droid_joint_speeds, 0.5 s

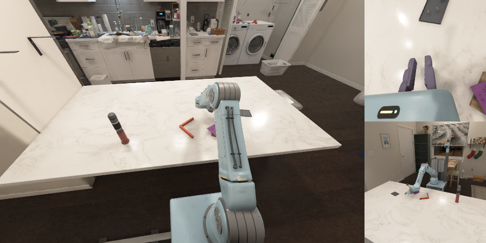R joints 6 52 5 84 -98 69 -72, 696 -183 825, 21 -81 -55, -97 -25 0, 18. Torso joints 406. Base. Camera 21 175 1397, 71 -8 -70, -12 -99 0

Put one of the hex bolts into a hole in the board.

[0.00, 0.00, 0.00, 0.00, 0.00, 0.00, 0.00, 0.75, 0.000, 0.000, -0.253, 0.004]
